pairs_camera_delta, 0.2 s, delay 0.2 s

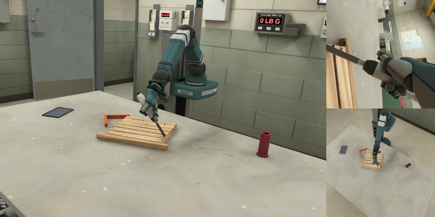R -100 42 1186, -60 80 -6, 19 7 -98, 0, tips 65 96 79, 21 32 68, 4 33 60. Base. Camera 501, 6 -95 -29

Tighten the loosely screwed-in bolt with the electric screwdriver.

position x=-3 y=-34 z=-7 rotation rx=-1.6 ry=-5.7 rz=+7.1 thumb thumb_x=-1 thumb_y=+0 thumb_z=+1 index index_x=+1 index_y=+2 index_z=-5 middle middle_x=+1 middle_y=+5 middle_z=-6 | base forward=+0 left=+0 turn_left=+0.0
